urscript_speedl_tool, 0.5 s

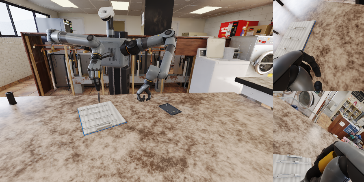R -235 249 744, 1 100 -4, -7 -4 -100, 27, tips 17 27 123, 26 70 124, 6 70 124, -14 42 56. L 72 408 792, 31 94 -11, 94 -32 -7, 1, tips 17 -34 107, 25 -59 109, 6 -44 75, -13 -40 66. Base. Camera 1245, 1 38 92, 100 -2 0

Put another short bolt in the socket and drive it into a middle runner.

speedl(in_tool([-0.076, 0.038, 0.025, 0.00, 0.00, 0.00]), a=5) # right
rq_move(225) # right
set_thumb([0.000, 0.000, 0.000]) # right
set_index([0.000, 0.000, 0.000]) # right
set_middle([0.000, 0.000, 0.000]) # right
set_ring([0.000, 0.000, 0.000]) # right
speedl(in_tool([0.029, 0.106, 0.053, -0.52, -0.67, 0.79]), a=5) # left
rq_move(253) # left
set_thumb([0.000, 0.000, 0.000]) # left
set_index([0.000, 0.000, 0.000]) # left
set_middle([0.000, 0.000, 0.000]) # left
set_ring([0.000, 0.000, 0.000]) # left
set_base([0.000, 0.000, 0.000])
